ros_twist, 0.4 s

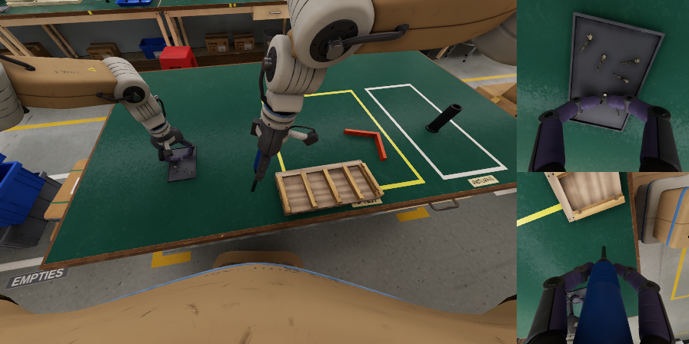R 341 -4 162, -3 18 -98, -98 17 6, 24, tips 0 -20 146, 0 21 147. L 485 281 3, 3 -6 -100, -42 90 -7, 9, tips 0 13 130, 0 -13 131. Base. Head 0 57. Camera 100 1 514, 54 0 -84, 0 -100 0

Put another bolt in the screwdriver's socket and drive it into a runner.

right_twist: {linear: {x: 0.000, y: 0.000, z: 0.000}, angular: {x: 0.00, y: 0.00, z: 0.00}}
right_gripper: {position: 0.009}
right_thumb: {thumb_x: 0.000, thumb_y: 0.000, thumb_z: 0.000}
right_index: {index_x: 0.000, index_y: 0.000, index_z: 0.000}
left_twist: {linear: {x: -0.002, y: 0.000, z: -0.012}, angular: {x: 0.00, y: 0.00, z: 0.00}}
left_gripper: {position: 0.009}
left_thumb: {thumb_x: 0.000, thumb_y: 0.000, thumb_z: 0.000}
left_index: {index_x: 0.000, index_y: 0.000, index_z: 0.000}
cmd_vel: {linear: {x: 0.000, y: 0.000}, angular: {z: 0.000}}
head: {pan: 0.00, tilt: 0.00}
